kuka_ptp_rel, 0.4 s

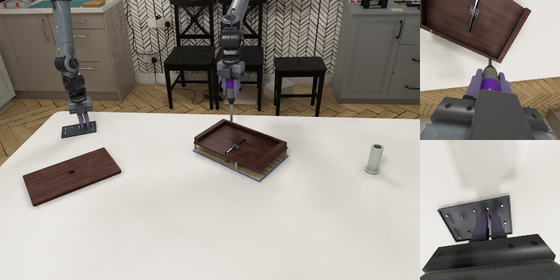R joints -33 37 -26 56 -13 -9 40, -32 -464 15, 0 0 -100, -7 100 0, 12. L joints -28 11 -26 107 14 -77 -23, 214 147 199, -1 0 -100, -61 -79 0, 35. Torso joints 746. Base. Camera 1465 -169 812, -83 15 -54, 20 98 -5

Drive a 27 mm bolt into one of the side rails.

R: PTP_REL {A1 0.04, A2 -0.04, A3 -0.03, A4 -0.05, A5 0.02, A6 -0.01, A7 -0.03}
R: GRIP(0.0)
L: PTP_REL {A1 0.04, A2 -0.08, A3 -0.01, A4 -0.30, A5 -0.04, A6 0.23, A7 0.02}
L: GRIP(25.0)
